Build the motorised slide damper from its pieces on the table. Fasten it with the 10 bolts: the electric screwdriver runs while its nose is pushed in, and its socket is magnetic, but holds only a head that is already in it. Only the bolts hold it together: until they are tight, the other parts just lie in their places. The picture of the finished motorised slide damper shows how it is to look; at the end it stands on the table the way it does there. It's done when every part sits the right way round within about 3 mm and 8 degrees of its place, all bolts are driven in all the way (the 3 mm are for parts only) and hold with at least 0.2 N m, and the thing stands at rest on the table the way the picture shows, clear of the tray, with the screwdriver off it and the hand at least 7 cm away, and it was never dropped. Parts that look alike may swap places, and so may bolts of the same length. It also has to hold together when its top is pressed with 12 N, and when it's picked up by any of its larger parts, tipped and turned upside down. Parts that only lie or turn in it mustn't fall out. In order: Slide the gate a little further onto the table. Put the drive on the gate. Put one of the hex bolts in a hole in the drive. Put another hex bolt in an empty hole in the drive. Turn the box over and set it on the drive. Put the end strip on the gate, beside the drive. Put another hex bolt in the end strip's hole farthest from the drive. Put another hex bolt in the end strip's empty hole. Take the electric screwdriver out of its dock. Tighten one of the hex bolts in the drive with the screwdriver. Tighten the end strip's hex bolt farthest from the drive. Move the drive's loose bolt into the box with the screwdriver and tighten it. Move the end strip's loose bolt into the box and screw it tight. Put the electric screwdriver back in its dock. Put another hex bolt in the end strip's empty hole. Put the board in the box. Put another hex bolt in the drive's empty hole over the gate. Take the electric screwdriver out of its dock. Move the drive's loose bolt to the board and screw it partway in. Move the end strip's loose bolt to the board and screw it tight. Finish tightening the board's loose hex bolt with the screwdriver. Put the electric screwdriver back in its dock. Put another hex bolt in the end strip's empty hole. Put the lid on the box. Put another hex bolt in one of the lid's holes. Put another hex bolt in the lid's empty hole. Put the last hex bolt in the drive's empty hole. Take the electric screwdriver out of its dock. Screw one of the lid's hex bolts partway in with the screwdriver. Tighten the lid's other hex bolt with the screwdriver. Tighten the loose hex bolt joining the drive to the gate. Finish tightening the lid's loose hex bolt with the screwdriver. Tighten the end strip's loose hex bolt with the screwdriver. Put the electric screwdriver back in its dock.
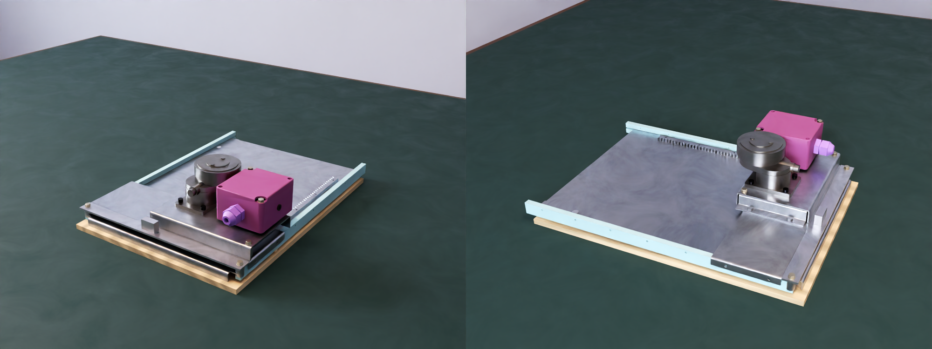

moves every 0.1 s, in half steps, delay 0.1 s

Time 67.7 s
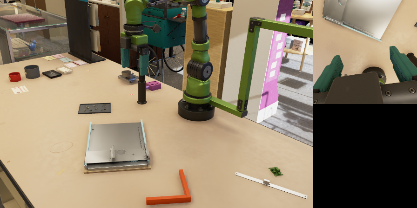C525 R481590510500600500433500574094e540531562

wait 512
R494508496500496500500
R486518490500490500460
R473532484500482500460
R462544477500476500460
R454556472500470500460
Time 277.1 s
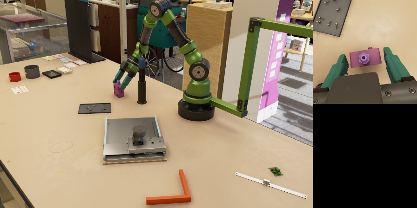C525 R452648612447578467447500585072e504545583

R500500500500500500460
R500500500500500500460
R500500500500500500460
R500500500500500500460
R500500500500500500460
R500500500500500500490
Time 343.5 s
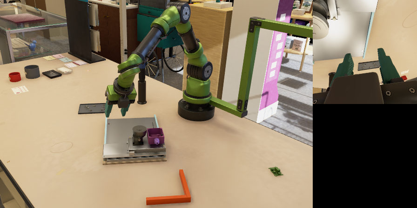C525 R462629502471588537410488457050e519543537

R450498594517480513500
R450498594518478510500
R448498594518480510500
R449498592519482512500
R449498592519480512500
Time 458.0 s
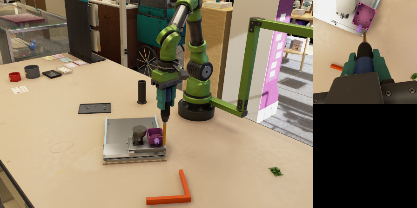C525 R510611481499600500574500567032e533533553

hold
hold
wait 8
R503498501
hold
hold
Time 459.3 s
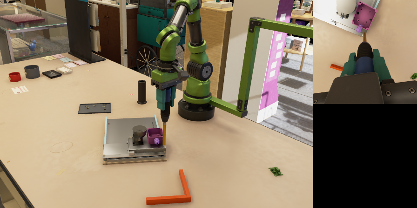C525 R510611481500600501574500567032e532533552

R500500500
hold
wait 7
R500500500
R500502500
R500502500
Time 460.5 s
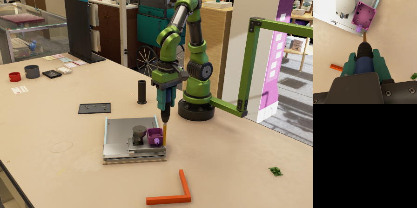C525 R510612481500600501574500567032e532533552

R499500498
hold
R500500500
R500502500
hold
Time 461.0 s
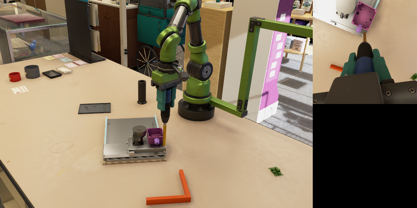C525 R510612481500600501574500567032e532534552

R500504500
hold
R500506500
R500506500
R500508500
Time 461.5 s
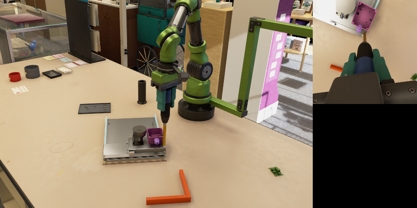C525 R510612481500600501574499567032e532534552

R498510501
hold
hold
hold
R500506500
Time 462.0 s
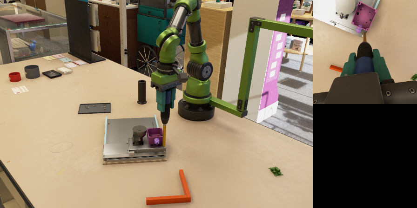C525 R509613481500600501574499567032e531534552

hold
hold
hold
hold
R500506500
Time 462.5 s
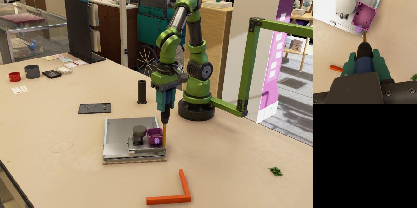C525 R509613481500600501574499567032e531534552

hold
hold
R500506500
hold
hold
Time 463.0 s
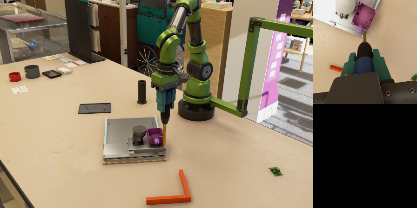C525 R510613481500600501574499567032e531534552

R500506500
hold
hold
R501506502
R501508502
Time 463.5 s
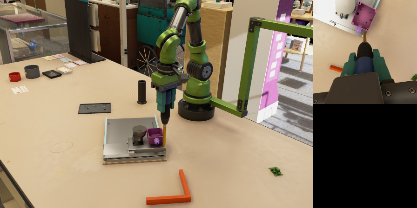C525 R510613481500600501574499567032e531534552

R500508500
hold
hold
hold
hold
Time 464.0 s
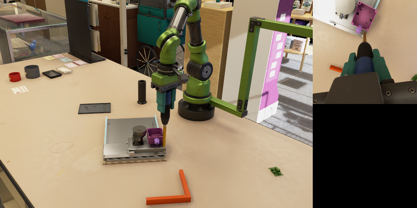C525 R510614481500600501574500567032e531534552

hold
hold
R500508500
hold
hold
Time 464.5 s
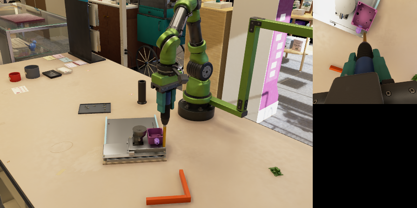C525 R510614481500600501574499567032e531534551

hold
hold
hold
hold
hold
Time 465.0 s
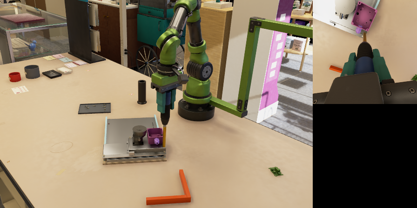C525 R510614481500600501574499567032e531534551

R500508500
hold
hold
hold
hold
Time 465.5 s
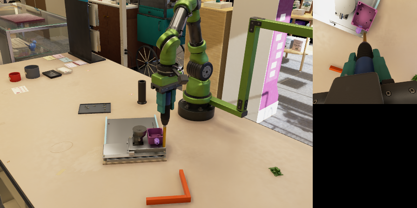C525 R510614481500600501574499567032e531534551

hold
hold
hold
hold
hold
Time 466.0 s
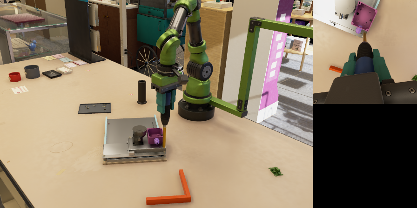C525 R510614481500600501574499567032e531534551

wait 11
R500508500
hold
hold
R500498500500500500500
hold
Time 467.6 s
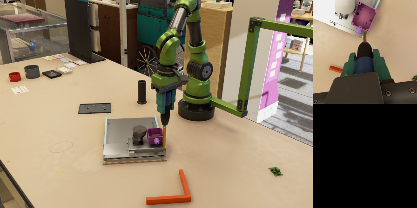C525 R510614481500600501574499567032e531534551

hold
hold
hold
hold
hold
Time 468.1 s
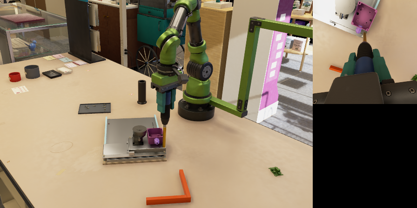C525 R510614481500600501574499567032e531534551

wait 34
R500500500
R500496500
R500492500
R498486501
R498472501
R498460501
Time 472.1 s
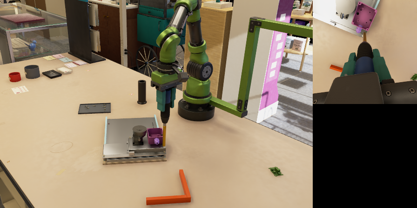C525 R509612481500600501574499567032e532534552

R500454500
R500458500
R500472500
R500488500
R502496499
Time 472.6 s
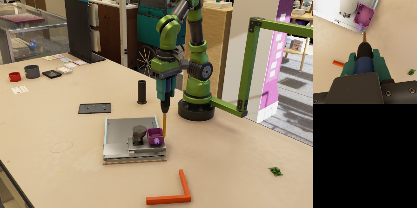C525 R509602481500600501574499567032e534533553

hold
hold
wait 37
R497496499
R491492499499504498500
R478488497499510498500
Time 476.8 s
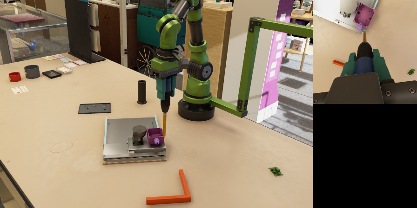C525 R509602481500600501575499567032e534533553

R461488492500516500500
R445488489501524502500
R432492488499530503500
R426496488498532501500
R421496487498532501500
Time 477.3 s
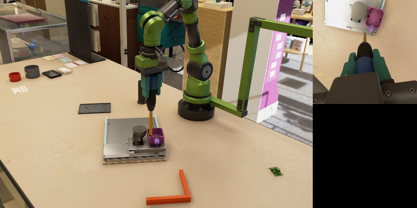C525 R495599478500600501587500549032e528535549

R421496487500534500500
R423498487500534500500
R423502487501532502500
R423504485499532503500
R425508484498534501500
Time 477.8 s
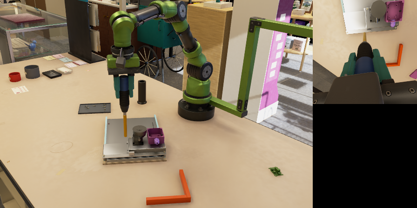C525 R474599474500600501598500519032e516543540

R425510484500532500500
R435516484500528500500
R461522490499518503500
R483522495
hold
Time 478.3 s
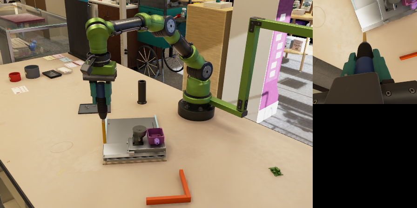C525 R458604470500600500600500495032e506554531

R500502500500500500500
hold
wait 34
R500500500500498500500
R500506500500488500500
R498514501500478500500
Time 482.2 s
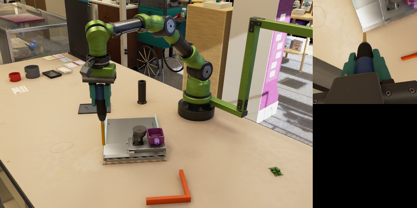C525 R458605470499600500600501496032e506555531

R497514499500472500500e487504506
R497514499500468500500
R498514501500466500500
R497516499499470498500
R497522499499482498500
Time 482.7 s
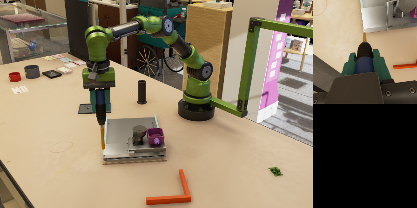C525 R457610470499600500597500523032e504555532

R500526500500494500500
R503520501
R500510500
hold
hold
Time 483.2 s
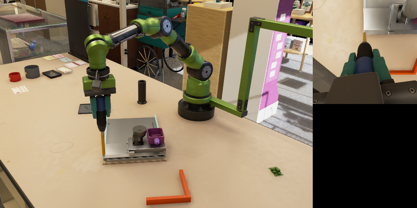C525 R457615470500600500595500531032e503556533

hold
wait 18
R500498500501500502500
hold
R500498500501500502500
hold
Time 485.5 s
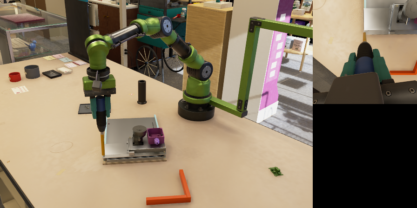C525 R457615470499600501595501530032e503556533

hold
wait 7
R500502500
R500504500
R501506502
hold
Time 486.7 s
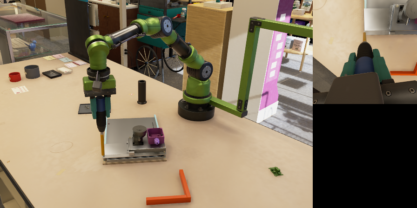C525 R457616470499600501595501530032e503556533

R500504500
hold
hold
hold
hold
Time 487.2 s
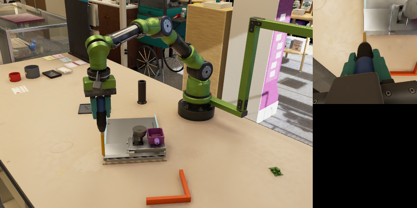C525 R457616470499600501595501530032e503556533

hold
hold
hold
R500498500
R500492500
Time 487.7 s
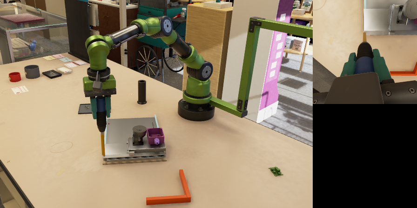C525 R457616470499600501595501530032e503556533

R501480502
R501470502
R501460502
R503456501
R503468501
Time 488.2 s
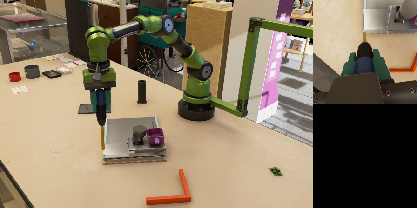C525 R457608470499600501595501530032e504555533

hold
hold
hold
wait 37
R500502500500508500500
R500510500500520500500
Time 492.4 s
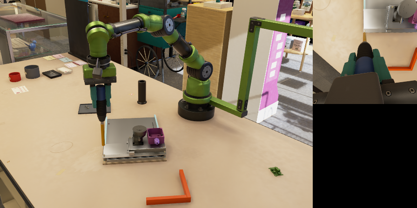C525 R458606470499600501595501530032e505554532

R499514498499528498500
R499510498499532498500
R500510500500532500500
R500512500500532500500
R497516499500526500500
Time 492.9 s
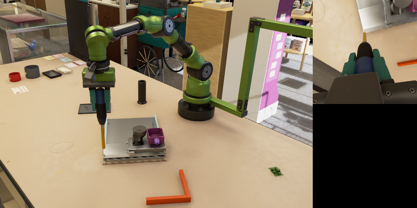C525 R457609470500600501600500505032e505555532

R499524498500514500500
R502522499
R500512500
R498504501
R500502500
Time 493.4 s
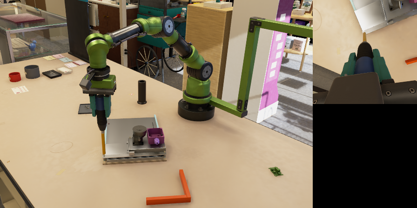C525 R457615470500600501600500493032e505555532

hold
hold
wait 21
R499500498
R499500498502500499500
hold
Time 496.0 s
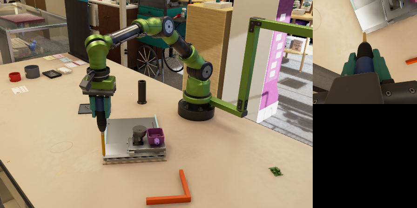C525 R457615470500600501600500493032e504555531

hold
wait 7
R500500500
R500504500
R500506500
R500504500
